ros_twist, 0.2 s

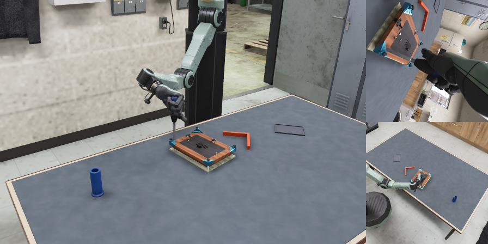R 784 -227 189, 93 3 -38, -6 100 -7, 0, tips 81 114 94, 28 39 88, 7 36 72, -16 35 61. Base. Camera 2132 -265 836, -90 5 -44, 5 100 1

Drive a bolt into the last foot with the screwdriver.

twist: {linear: {x: 0.004, y: 0.005, z: 0.000}, angular: {x: 0.00, y: 0.00, z: 0.00}}
gripper: {position: 0.000}
thumb: {thumb_x: 0.000, thumb_y: 0.000, thumb_z: 0.000}
index: {index_x: 0.000, index_y: 0.000, index_z: 0.000}
middle: {middle_x: 0.000, middle_y: 0.000, middle_z: 0.000}
ring: {ring_x: 0.000, ring_y: 0.000, ring_z: 0.000}
cmd_vel: {linear: {x: 0.000, y: 0.000}, angular: {z: 0.00}}
